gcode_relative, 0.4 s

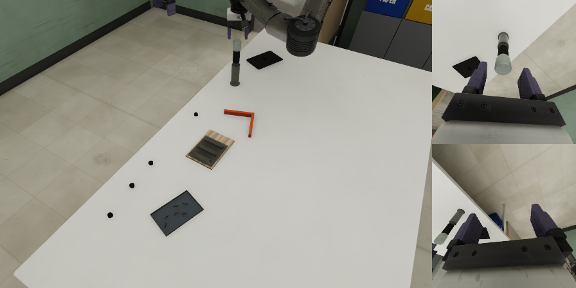R 490 -246 300, 0 0 -100, 0 -100 0, 94. L 345 83 258, 0 0 -100, 77 -64 0, 60. Base. Camera 1157 925 865, -42 -52 -74, -77 64 0

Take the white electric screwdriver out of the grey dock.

T2 G91 G1 X-0.3 Y-0.4 Z-4.0 A0.0 B0.0 C0.0 S63.3
